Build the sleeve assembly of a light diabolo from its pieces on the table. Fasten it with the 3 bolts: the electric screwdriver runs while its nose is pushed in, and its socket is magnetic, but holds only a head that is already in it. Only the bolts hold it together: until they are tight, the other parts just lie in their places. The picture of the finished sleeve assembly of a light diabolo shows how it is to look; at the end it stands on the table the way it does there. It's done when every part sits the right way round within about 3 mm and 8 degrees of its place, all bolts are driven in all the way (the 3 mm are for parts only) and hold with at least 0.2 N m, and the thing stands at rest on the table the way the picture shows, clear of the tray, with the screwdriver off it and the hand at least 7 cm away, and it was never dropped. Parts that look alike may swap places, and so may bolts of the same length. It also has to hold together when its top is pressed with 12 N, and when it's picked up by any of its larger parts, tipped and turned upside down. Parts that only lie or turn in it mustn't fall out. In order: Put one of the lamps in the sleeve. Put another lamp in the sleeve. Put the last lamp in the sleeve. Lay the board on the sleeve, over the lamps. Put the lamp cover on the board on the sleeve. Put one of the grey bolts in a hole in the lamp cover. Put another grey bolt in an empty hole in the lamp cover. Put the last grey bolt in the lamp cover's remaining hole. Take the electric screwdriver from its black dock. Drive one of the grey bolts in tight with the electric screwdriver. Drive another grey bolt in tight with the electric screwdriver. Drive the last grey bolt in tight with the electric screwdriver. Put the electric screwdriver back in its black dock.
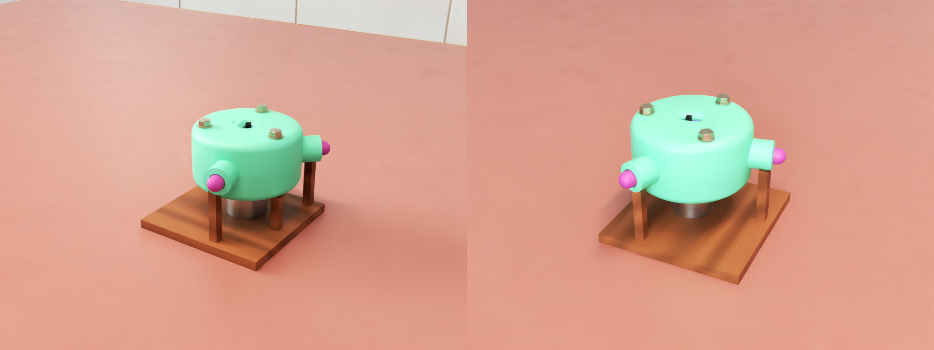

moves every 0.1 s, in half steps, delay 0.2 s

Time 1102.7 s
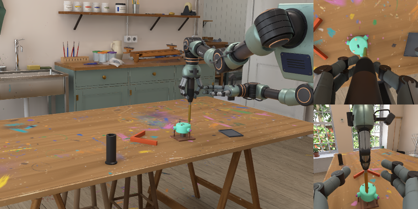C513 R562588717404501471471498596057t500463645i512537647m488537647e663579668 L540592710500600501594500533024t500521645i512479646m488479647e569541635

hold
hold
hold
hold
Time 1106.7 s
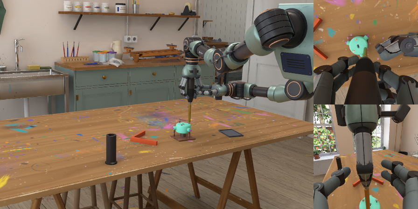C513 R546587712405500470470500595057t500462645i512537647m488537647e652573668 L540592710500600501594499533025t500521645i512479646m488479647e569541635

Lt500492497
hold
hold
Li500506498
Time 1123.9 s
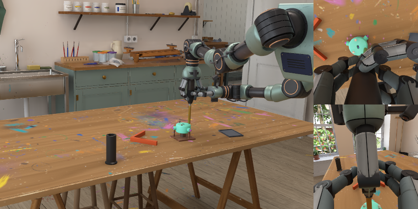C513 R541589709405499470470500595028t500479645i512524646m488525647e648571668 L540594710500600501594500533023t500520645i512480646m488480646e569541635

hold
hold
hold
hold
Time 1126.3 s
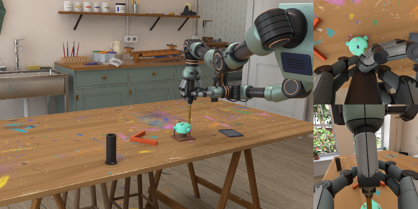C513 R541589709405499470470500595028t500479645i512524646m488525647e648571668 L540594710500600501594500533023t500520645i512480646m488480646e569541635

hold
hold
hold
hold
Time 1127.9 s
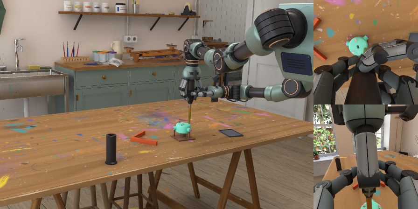C513 R541589709405499470470500595028t500479645i512524646m488525647e648571668 L540594710500600501594500533023t500520645i512480646m488480646e569541635

hold
hold
hold
hold
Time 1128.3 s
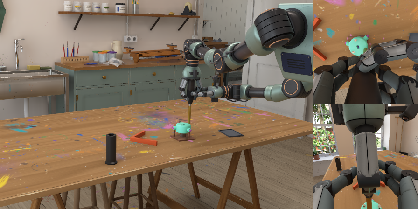C513 R541589709405499470470500595028t500479645i512524646m488525647e648571668 L540594710500600501594500533023t500520645i512480646m488480646e569541635

hold
hold
hold
hold
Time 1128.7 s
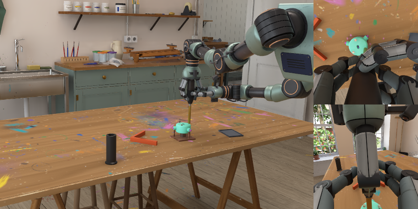C513 R541589709405499470470500595028t500479645i512524646m488525647e648571668 L540594710500600501594500533023t500520645i512480646m488480646e569541635

hold
hold
hold
hold
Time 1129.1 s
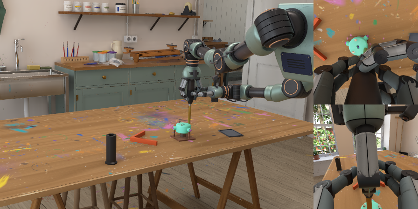C513 R541589709405499470470500595028t500479645i512524646m488525647e648571668 L540594710500600501594500533023t500520645i512480646m488480646e569541635

hold
hold
hold
Rt500510497
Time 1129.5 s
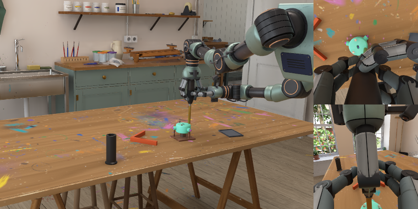C513 R541589709405499470470500595028t500479645i512524646m488525647e648571668 L540594710500600501594500533023t500520645i512480646m488480646e569541635

hold
hold
hold
hold
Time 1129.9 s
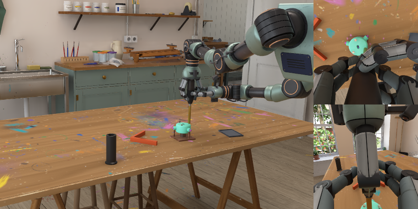C513 R541589709405499470470500595028t500479645i512524646m488525647e648571668 L540594710500600501594500533023t500520645i512480646m488480646e569541635

hold
hold
hold
hold
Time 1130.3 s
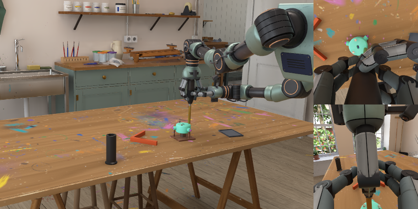C513 R541589709405499470470500595029t500479645i512524646m488524647e648571668 L540594710500600501594500533023t500520645i512480646m488480646e569541635

hold
hold
hold
hold
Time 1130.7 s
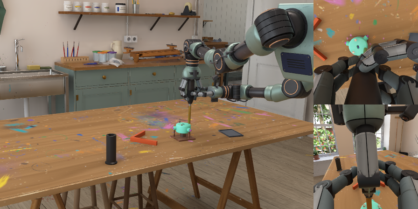C513 R541589709405499470470500595029t500479645i512524646m488524647e648571668 L540594710500600501594500533023t500520645i512480646m488480646e569541635

hold
hold
hold
hold
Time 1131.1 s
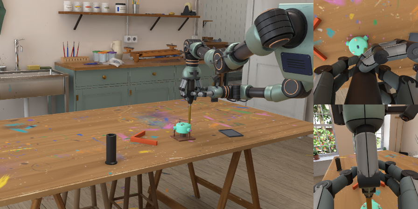C513 R541589709405499470470500595029t500479645i512524646m488524647e648571668 L540594710500600501594500533023t500520645i512480646m488480646e569541635

hold
hold
hold
hold
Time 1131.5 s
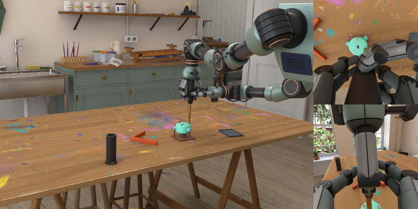C513 R541589709405499470470500595029t500479645i512524646m488524647e648571668 L540594710500600501594500533023t500520645i512480646m488480646e569541635

hold
hold
hold
hold
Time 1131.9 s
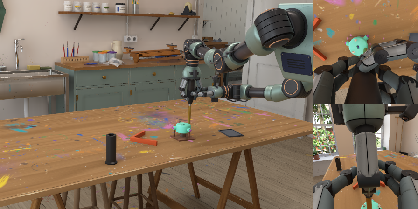C513 R541589709405499470470500595029t500479645i512524646m488524647e648571668 L540594710500600501594500533023t500520645i512480646m488480646e569541635

hold
hold
hold
hold
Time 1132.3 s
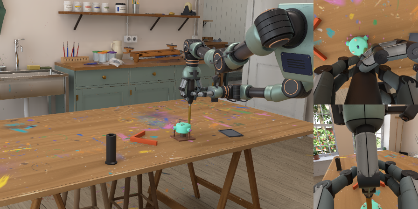C513 R541589709405499470470500595029t500479645i512524646m488524647e648571668 L540594710500600501594500533023t500520645i512480646m488480646e569541635

hold
hold
hold
hold
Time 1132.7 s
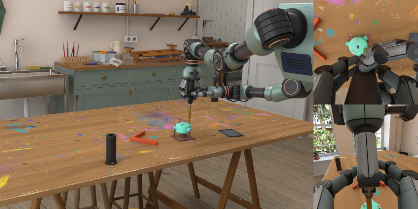C513 R541589709405499470470500595029t500479645i512524646m488524647e648571668 L540594710500600501594500533023t500520645i512480646m488480646e569541635

hold
hold
hold
hold
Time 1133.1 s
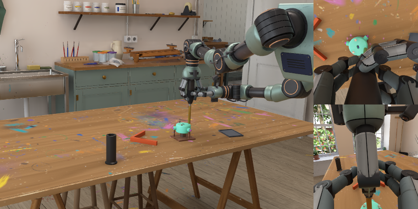C513 R541589709405499470470500595029t500479645i512524646m488524647e648571668 L540594710500600501594500533023t500520645i512480646m488480646e569541635

hold
hold
hold
hold
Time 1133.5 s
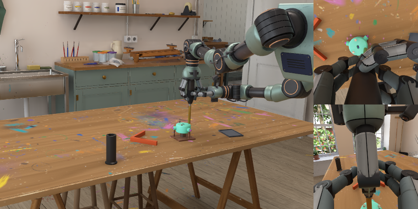C513 R541589709405499470470500595029t500479645i512524646m488524647e648571668 L540594710500600501594500533023t500520645i512480646m488480646e569541635

hold
hold
hold
hold
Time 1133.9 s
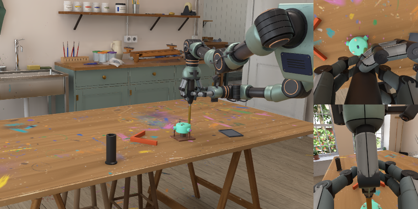C513 R541589709405499470470500595029t500479645i512524646m488524647e648571668 L540594710500600501594500533023t500520645i512480646m488480646e569541635

Rt500515494i500485495m500485495 Lt500484494i500513496m500513496
Rm500484495 Lt500483493m500514495
Rt500516494 Li500514495
R501500496 L499506496
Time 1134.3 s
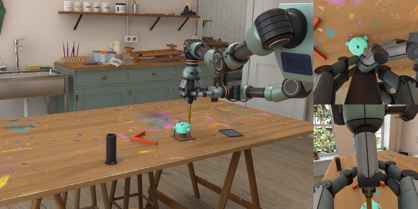C513 R541589709405499470470500595028t500479645i512524646m488524647e648571668 L540594710500600501594500533023t500520645i512480646m488480646e569541635

hold
R501502496i500484495 L501508496i500513496
L501510496
L504512495
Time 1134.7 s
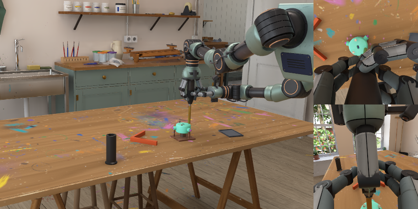C513 R541589709405499470470500595028t500479645i512524646m488524647e648571668 L540594710500600501594500533023t500520645i512480646m488480646e569541635

R501500496 L502512494
R501502496 L502514494
L501516496
L501518496
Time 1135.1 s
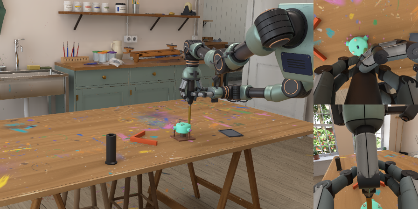C513 R541589709405499470470500595028t500479645i512524646m488524647e648571668 L540595710500600501594500533023t500520645i512480646m488480646e569542635

R501502498
L499518496
L499520497t500483493
hold
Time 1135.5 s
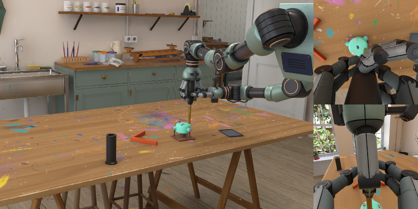C513 R542590709405499470470500595028t500479645i512524646m488524647e648571669 L540595710500600501594500533023t500520645i512480646m488480646e569542635

hold
R501502498
hold
L500520494
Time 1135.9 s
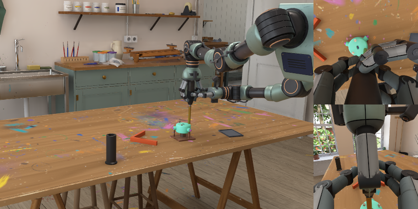C513 R541590709405499470470500595028t500479645i512524646m488524647e648571669 L540595710500600501594500533023t500520645i512480646m488480646e568541635

hold
hold
R503502499 L499520496
hold
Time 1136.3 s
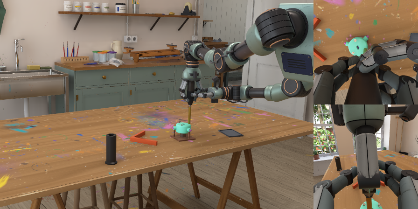C513 R541590709405499470470500595028t500479645i512524646m488524647e648571669 L540595710500600501594500533023t500520645i512480646m488480646e568541635

hold
hold
hold
Rt500514495m500483494
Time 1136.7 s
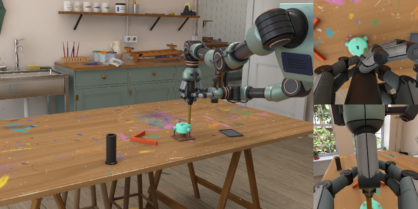C513 R542590709405499470470500595028t500479645i512524646m488524647e648571669 L540595710500600501594500533023t500520645i512480646m488480646e568541635

R501500498
hold
Rt500515495
hold
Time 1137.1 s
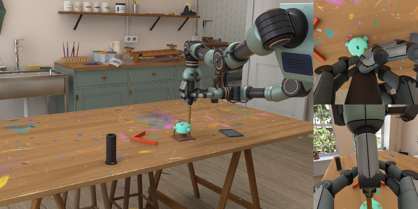C513 R542590709405499470470500595028t500479645i512524647m488525647e648571669 L540595710500600501594500533022t500520645i512481646m488480646e568541635

hold
hold
hold
hold
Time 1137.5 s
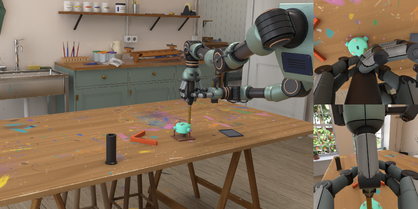C513 R542590709405499470470500595028t500479645i512524647m488524647e648571669 L540595710500600501594500533022t500520645i512481646m488480646e568541635

L500516494
R501498498 L500510494
R503496499 L500506494
R503494499 L500500494
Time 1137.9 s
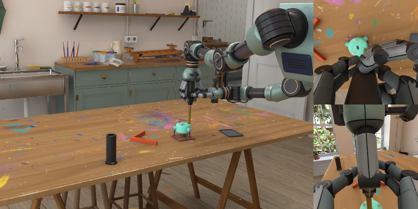C513 R542590709405499470470500595028t500479645i512524646m488524647e648571669 L540595710500600501594500533022t500520645i512481646m488480646e568541635

Rm500484495 L500498494
R503494497i500485495 L501498492
L500498494
Rt500516494
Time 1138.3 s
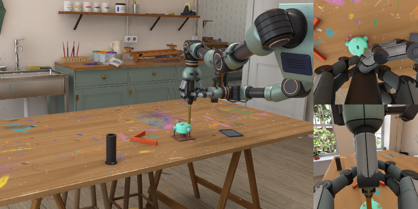C513 R541589710405499470470500595028t500479645i512524646m488524646e648571669 L540595710500600501594500533023t500520645i512480646m488480646e569542635

hold
hold
hold
hold
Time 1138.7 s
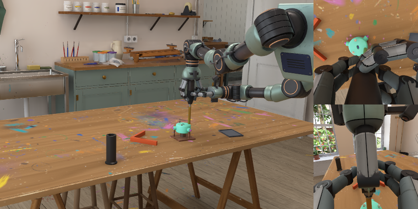C513 R541589709405499470470500595028t500479645i512524646m488524646e648571668 L540594710500600501594500533023t500520645i512481646m488480646e569542635

hold
hold
hold
hold
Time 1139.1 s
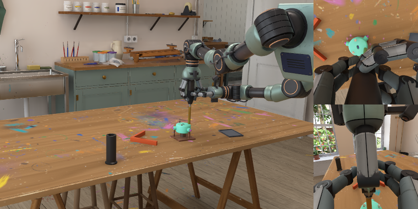C513 R541589709405499470470500595028t500479645i512524646m488524646e648571668 L540594710500600501594500533023t500520645i512481646m488480646e569542635

hold
hold
Rt500512496i500488496m500487496 Lt500486495i500511497m500511497
Rt500509497i500490497m500489497 Lt500489496i500509497m500509497
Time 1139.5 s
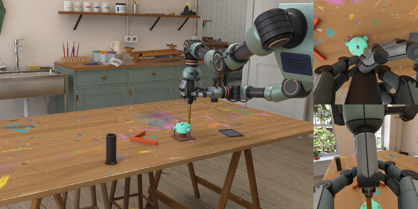C513 R541589709405499470470500595028t500479645i512524646m488524646e648571668 L540594710500600501594500533023t500520645i512481646m488480646e569542635

Rt500508497i500491497m500491497 Lt500490497i500507498m500507498
Rt500506498i500492498m500492498 Lt500491497i500506498m500506498
Ri500493498 Lt500492498m500506499
Rt500505498i500494498m500493498 Lt500493498i500505499m500505499
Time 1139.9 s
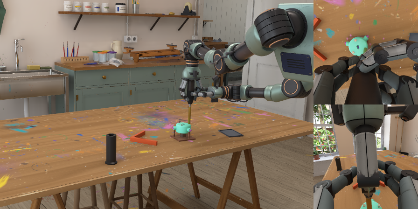C513 R541589709405499470470500595029t500478645i512524646m488524647e648571668 L540594710500600501594500533023t500520645i512480646m488480646e569542635

Rt500505499
Rt500504499m500494498 Lt500494498i500504499
Ri500495498 Lm500504499
Ri500495499
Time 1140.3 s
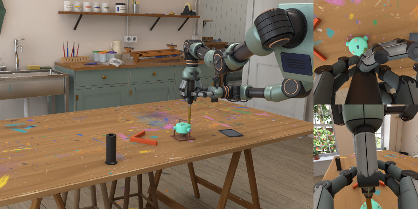C513 R541589710405499470470500595029t500477645i512524646m488524647e648571668 L540594710500600501594500533024t500521645i512480647m488480647e569542635

hold
hold
hold
hold
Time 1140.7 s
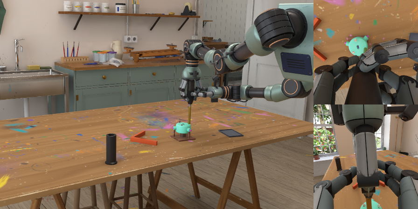C513 R541589710405499470470500595030t500477645i512524647m488524647e648571668 L540594710500600501594500533024t500521645i512480647m488479647e569542635

hold
Rm500495499
hold
hold
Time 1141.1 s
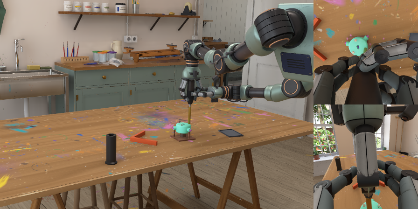C513 R541589710405499470470500595030t500477645i512524647m488524647e648571668 L540594710500600501594500533024t500521645i512480647m488479647e569542635

hold
hold
hold
hold
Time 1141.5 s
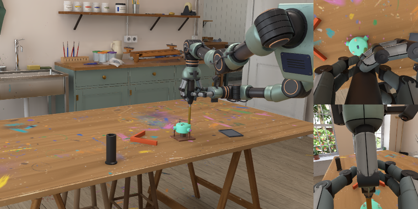C513 R542589709405499470470500595030t500477645i512524647m488525647e648571668 L540594710500600501594500533024t500521645i512480647m488479647e569542635

hold
hold
hold
hold
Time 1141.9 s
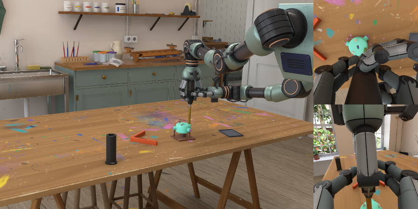C513 R542589709405499470470500595030t500477645i512524647m488525647e648571668 L540594710500600501594500533024t500521645i512480647m488479647e569542635

hold
hold
hold
hold
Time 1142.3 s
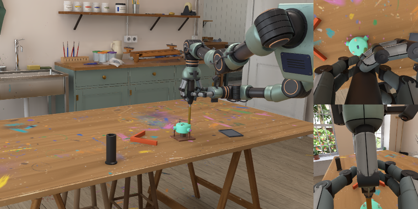C513 R542589709405499470470500595030t500477645i512524647m488525647e648571668 L540594710500600501594500533024t500521645i512480647m488479647e569542635

hold
hold
hold
hold
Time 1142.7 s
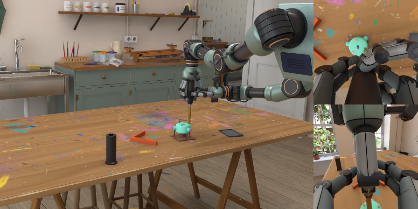C513 R542589709405499470470500595030t500477645i512524647m488525647e648571668 L540594710500600501594500533024t500521645i512480647m488479647e569542635

hold
hold
hold
hold
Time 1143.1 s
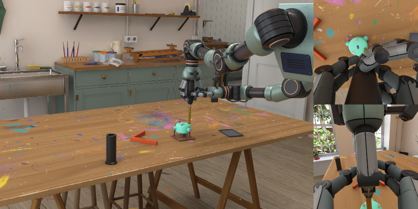C513 R542589709405499470470500595030t500477645i512524647m488525647e648571668 L540594710500600501594500533024t500521645i512480647m488479647e569542635

hold
hold
hold
hold
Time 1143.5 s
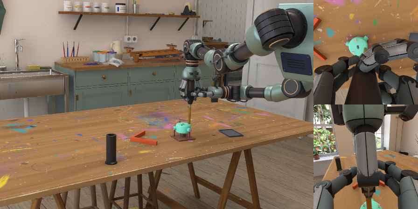C513 R542589709405499470470500595030t500477645i512524647m488525647e648571668 L540594710500600501594500533024t500521645i512480647m488479647e569542635

hold
hold
hold
hold
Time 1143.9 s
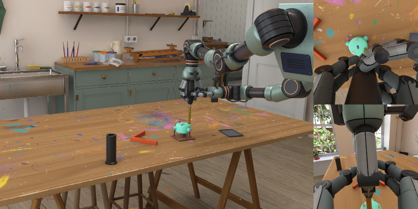C513 R542589709405499470470500595030t500477645i512524647m488525647e648571668 L540594710500600501594500533024t500521645i512480647m488479647e569542635

hold
hold
hold
hold
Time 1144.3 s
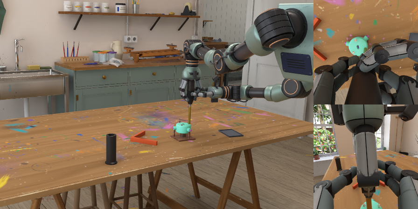C513 R542589709405499470470500595030t500477645i512524647m488525647e648571668 L540594710500600501594500533024t500521645i512480647m488479647e569542635

hold
hold
hold
Rt500503499i500496499m500496499 L502500494
